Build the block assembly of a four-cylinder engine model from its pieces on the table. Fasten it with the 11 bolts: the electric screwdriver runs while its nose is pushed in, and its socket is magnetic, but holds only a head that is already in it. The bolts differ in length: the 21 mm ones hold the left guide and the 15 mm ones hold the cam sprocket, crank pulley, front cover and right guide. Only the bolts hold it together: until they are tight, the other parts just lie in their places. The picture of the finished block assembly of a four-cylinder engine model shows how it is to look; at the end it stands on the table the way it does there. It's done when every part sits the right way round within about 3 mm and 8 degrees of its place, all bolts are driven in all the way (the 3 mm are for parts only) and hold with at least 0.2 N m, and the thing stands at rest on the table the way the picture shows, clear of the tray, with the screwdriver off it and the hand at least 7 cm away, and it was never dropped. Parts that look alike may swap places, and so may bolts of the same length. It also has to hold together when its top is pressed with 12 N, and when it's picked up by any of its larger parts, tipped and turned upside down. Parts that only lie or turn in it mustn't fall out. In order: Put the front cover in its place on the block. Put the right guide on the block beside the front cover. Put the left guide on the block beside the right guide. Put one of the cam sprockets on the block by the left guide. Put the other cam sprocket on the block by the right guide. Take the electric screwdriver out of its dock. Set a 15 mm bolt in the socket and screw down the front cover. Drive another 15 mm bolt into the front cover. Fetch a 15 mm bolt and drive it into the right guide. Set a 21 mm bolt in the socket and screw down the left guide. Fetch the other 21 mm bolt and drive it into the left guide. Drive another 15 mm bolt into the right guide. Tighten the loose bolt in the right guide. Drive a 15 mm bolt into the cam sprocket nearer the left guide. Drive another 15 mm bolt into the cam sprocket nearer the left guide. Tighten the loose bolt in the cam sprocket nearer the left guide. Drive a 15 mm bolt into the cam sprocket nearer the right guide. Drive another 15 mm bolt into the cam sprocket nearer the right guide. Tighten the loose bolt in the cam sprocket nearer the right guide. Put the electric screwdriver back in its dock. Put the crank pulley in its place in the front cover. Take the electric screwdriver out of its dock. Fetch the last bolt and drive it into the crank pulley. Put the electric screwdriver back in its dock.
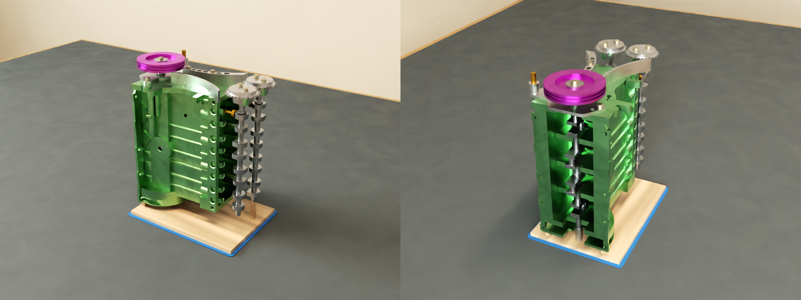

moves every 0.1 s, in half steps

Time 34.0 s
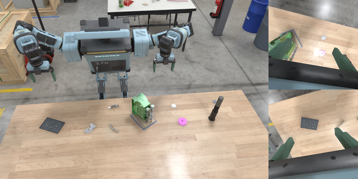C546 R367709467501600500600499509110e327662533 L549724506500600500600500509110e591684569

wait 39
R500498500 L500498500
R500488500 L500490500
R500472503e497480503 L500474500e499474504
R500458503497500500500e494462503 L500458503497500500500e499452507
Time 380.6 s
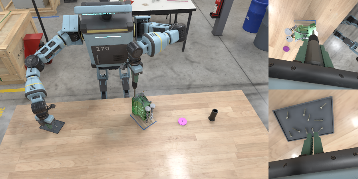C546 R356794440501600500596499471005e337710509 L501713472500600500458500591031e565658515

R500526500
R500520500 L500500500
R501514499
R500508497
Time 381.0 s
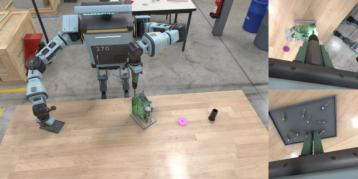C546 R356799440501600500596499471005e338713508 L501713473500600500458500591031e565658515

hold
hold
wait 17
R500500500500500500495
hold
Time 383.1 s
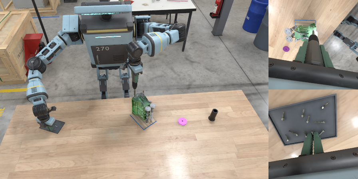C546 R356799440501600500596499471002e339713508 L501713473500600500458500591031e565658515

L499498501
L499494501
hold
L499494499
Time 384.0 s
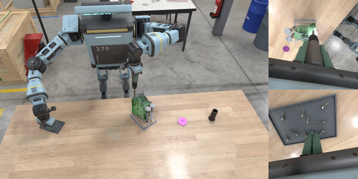C546 R356799439501600500596499471002e339713508 L501713473500600500458500591031e565658515

hold
hold
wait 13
L500500500
L500506500
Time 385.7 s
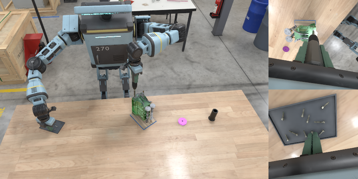C546 R356799440501600500596499471002e339713508 L501713473500600500458500591031e565658515

L500512500
L500512500
L501508499
hold
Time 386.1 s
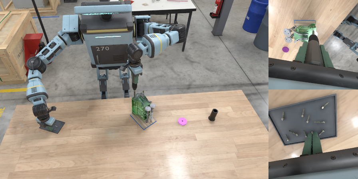C546 R356799440501600500596499471002e339713508 L501715473500600500458500591031e565659515

L501506499
hold
hold
L500506500e504522496
L500508500
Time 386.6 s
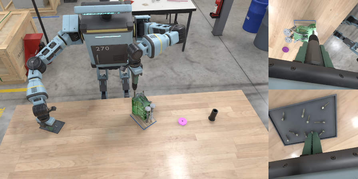C546 R356799440501600500596499471002e339713508 L501715473500600500458500591031e566661514

L501510499
hold
L500508500
R500500500
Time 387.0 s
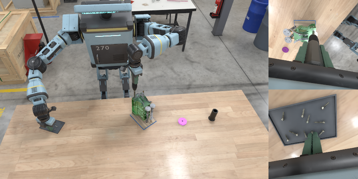C546 R356799440501600500596499472002e340712508 L501716473500600500458500591031e566662514

L501510499
hold
hold
hold
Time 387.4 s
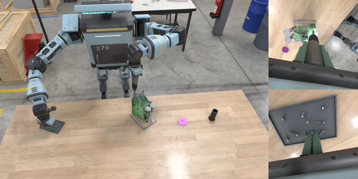C546 R356799440501600500596499471002e339712508 L501716472500600500458500591031e566662514

R500494500 L500510500
R501484499
R510470501501504499500
R524458506503508494500
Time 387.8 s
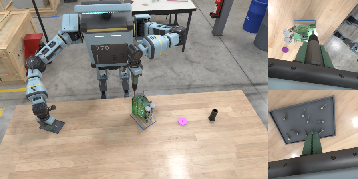C546 R357796440501600500596499470002e338711509 L501716473500600500458500591031e566662514

R543454512507514490500
R559454519511522485500 L501510499
R577456522513528482500
R589458525515532478500 L501510499
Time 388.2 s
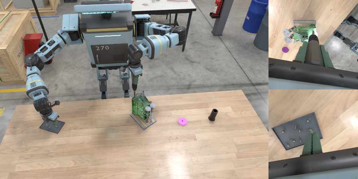C546 R367787443509599505591493459002e336708509 L501717473500600500458500591031e566662514

R593460526516534477500
R593460526515534478500e496494496 L500510500
R593458526515534478500
R592458525516532477500
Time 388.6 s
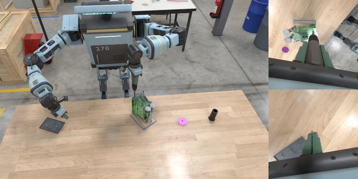C546 R389777450529595512574486434002e336707509 L501717473500600500458500591031e566663514

R596452523515534475500
R597456525515534478500 L501510499
R593456523515534478500
R592456525515534478500
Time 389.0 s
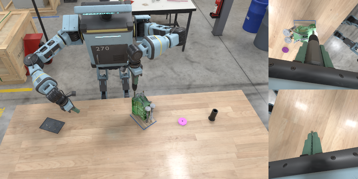C546 R409767455547587512552484416002e336708509 L501717473500600500458500591031e566663514

R590458523515534478500 L501510499
R591458522515532475500e504502496
R591458522515532475500 Le500498500
R590456523515534478500 L500510500
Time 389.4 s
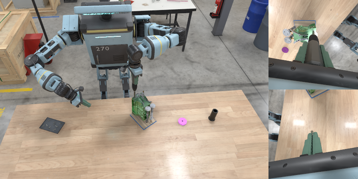C546 R427759460562578508530486406002e337708508 L501717472500600500458500591031e566663514

R592456525515534478500
R590456523515534478500
R582462524513530480500 L501510499
R567468519511526483500
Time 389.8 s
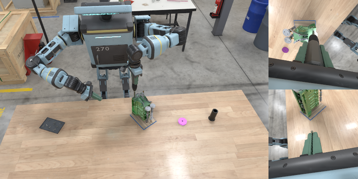C546 R446749465574567499504494400002e340710506 L501717473500600500458500591031e566662514

R549478512509520487500 L501512499
R530486506505512491500
R514494502
hold
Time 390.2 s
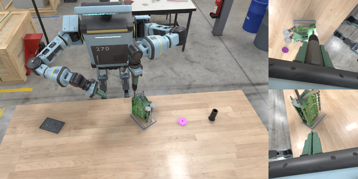C546 R455745468579561493491500400002e342711504 L501717473500600500458500591031e566662514

hold
hold
hold
hold
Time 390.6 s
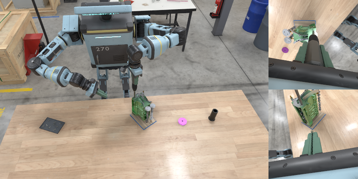C546 R455745468579561493491500400002e342711504 L501717473500600500458500591031e566662514

hold
L501512499
hold
hold
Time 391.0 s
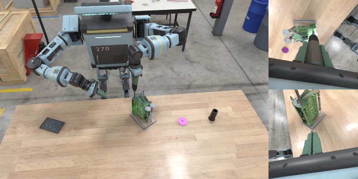C546 R455745468579561493491500400002e342711504 L501718473500600500458500591031e566663514

hold
hold
hold
hold
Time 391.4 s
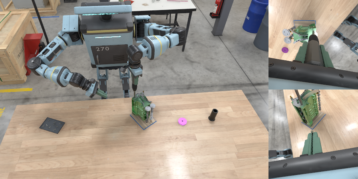C546 R455745468579561493491500400002e342711504 L501718473500600500458500591031e566663514

hold
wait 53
R504500498 L500508500
R513500498 L500506500
R524500498e518494487 L500498500
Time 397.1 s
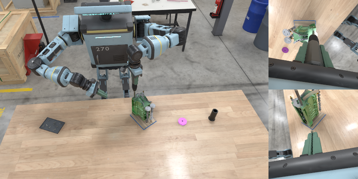C546 R456745468579561493491500400002e343711504 L501717473500600500458500591031e566662514

R535498497500502500500 L501488499
R544492497 L499476499500500503500
R548490498 L497462497500500508500
R542484498 L491454492499500518500
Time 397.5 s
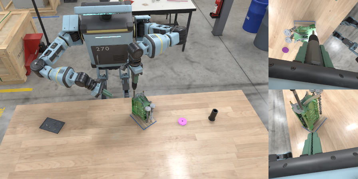C546 R465743467579561493491500400002e350711499 L501713472498600500458499591031e566661515

R530484500501500501500 L481456485504500534500
R520484499 L472462480506500546500
R511488500 L468468476505500554500
R504494498 L472474477503500549500
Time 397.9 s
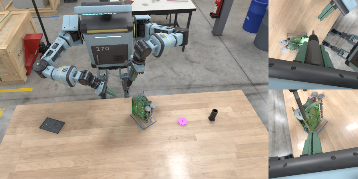C546 R470740467578562493490501400002e354709496 L495704468467594503461483590030e571666517

L480482484503500535500
L488488492501500520500
hold
L500498500500500503500
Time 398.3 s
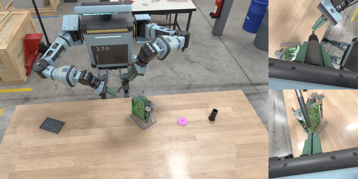C546 R470740467578562493491500400002e354709496 L493702466451587504464476590031e573670517

L500500500
hold
hold
hold
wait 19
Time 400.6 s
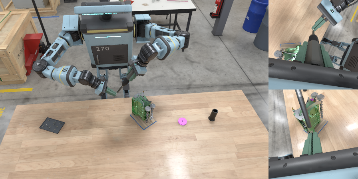C546 R470740467578562493491501400002e354709496 L492702466451587504465475590031e573670517

R504496501
R510488504
R513484504
R509486502
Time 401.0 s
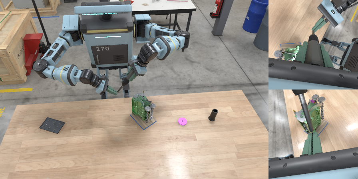C546 R472738468578562493491501400002e356709495 L492702466451587504464475590031e573670517

R501490501
R496490502
R499494499
R506498497
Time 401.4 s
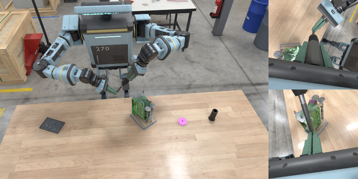C546 R472737468578562493491501400002e356708495 L493701466450586505465475590031e573670517

R507500498
R500496506
R496494504
R496494499
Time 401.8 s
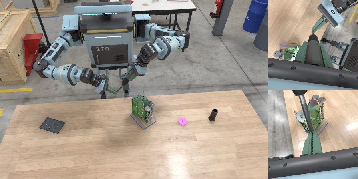C546 R472737468578562493491501400002e356708495 L492701466450586505465474590031e573670517

hold
R503496500
R507494501
R509488502
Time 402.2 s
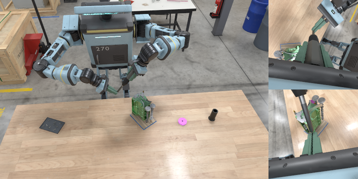C546 R472737468578562493490501400002e356708495 L493701466450586505465475590031e573670517

R507486501
R507488501
R507488501498500487500
R508488500496498472500
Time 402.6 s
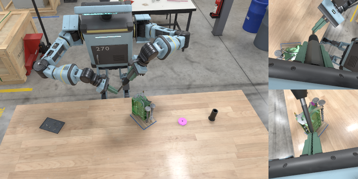C546 R473736468579561492490501400002e356708495 L493701466450587505465475590031e573670517

R507490501496498472500
R503494500498500485500
R501496501
R499504501
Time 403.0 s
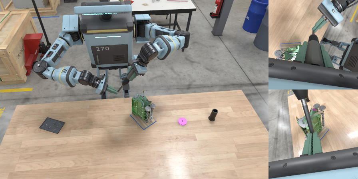C546 R473735467586551492490500400002e354713497 L493701466450587505464475590031e573670517

R499506501
hold
hold
hold
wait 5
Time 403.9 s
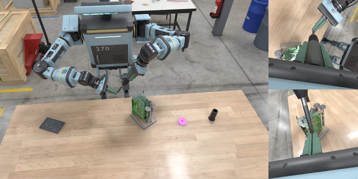C546 R473736467586551492491500400001e353713498 L493702466451587505464475590031e573670517

hold
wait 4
R501500501500500497514
hold
hold
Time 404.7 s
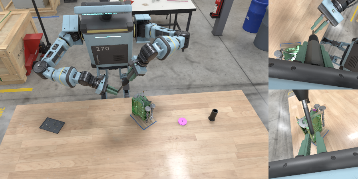C546 R473736468587549492491500400015e353714498 L493702466451587505465475590031e573670517

hold
hold
hold
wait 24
R497498500 L506498503500500497500
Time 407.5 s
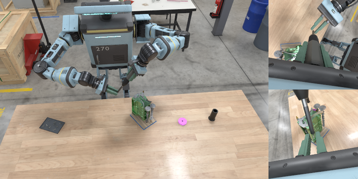C546 R473736468587549492491500400015e353714498 L493702466451587505464475590031e573670517

R492496500 L513500507500500492500e502486507
R479492499501502501500 L527500512498500482500
R463494499503504503500 L545500519496500472500
R446506496507510507500 L559508527497500462500
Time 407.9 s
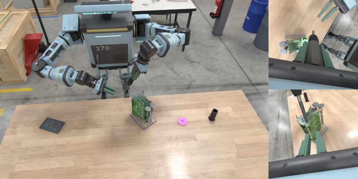C546 R467736467585551491488502401015e350712500 L500703469466594503461483590031e574666519

R432514489510520510500 L569506531497500453500
R419526482516528512500e446480529 L569510531495500455500
R410538482520532516500 L556516525497500465500e508480515
R406542478522534518500 L542522517499500475500
